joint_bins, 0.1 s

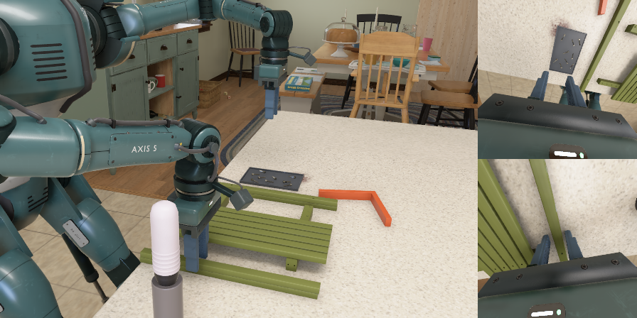R joints 78 37 -96 100 78 -79 63, 449 -142 27, 0 0 -100, 2 -100 0, 30. L joints 113 58 -115 101 101 -83 41, 459 306 171, 0 0 -100, 2 -100 0, 34. Torso joints 338. Base. Camera 698 -715 452, -28 89 -36, 95 31 2

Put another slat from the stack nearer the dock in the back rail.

128 128 128 129 128 128 129 0 128 128 128 128 128 128 128 79 128 128 128 128
